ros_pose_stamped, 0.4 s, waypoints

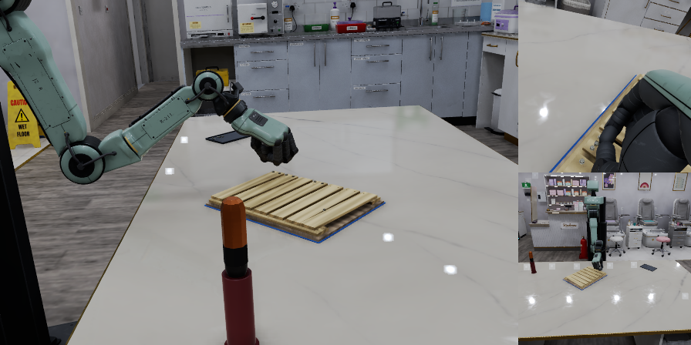R 625 209 54, 11 30 -95, 96 -27 3, 0, tips 22 48 128, 25 63 130, 8 53 80, -13 50 71. Base. Camera 870 -999 445, -23 92 -32, 97 22 -5
pose: {position: {x: 0.6249, y: 0.2087, z: 0.0544}, orientation: {x: -0.783, y: -0.600, z: -0.138, w: 0.085}}
gripper: {position: 0.0000}
thumb: {thumb_x: 0.0223, thumb_y: 0.0484, thumb_z: 0.1284}
index: {index_x: 0.0251, index_y: 0.0628, index_z: 0.1304}
middle: {middle_x: 0.0084, middle_y: 0.0528, middle_z: 0.0804}
ring: {ring_x: -0.0133, ring_y: 0.0501, ring_z: 0.0714}
base: {forward: 0.0000, left: 0.0000, turn_left: 0.000}

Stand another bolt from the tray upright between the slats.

pose: {position: {x: 0.6764, y: 0.1282, z: 0.0537}, orientation: {x: -0.816, y: -0.545, z: -0.169, w: 0.092}}
thumb: {thumb_x: 0.0227, thumb_y: 0.0505, thumb_z: 0.1271}
index: {index_x: 0.0252, index_y: 0.0611, index_z: 0.1295}
middle: {middle_x: 0.0084, middle_y: 0.0521, middle_z: 0.0811}
ring: {ring_x: -0.0133, ring_y: 0.0494, ring_z: 0.0721}
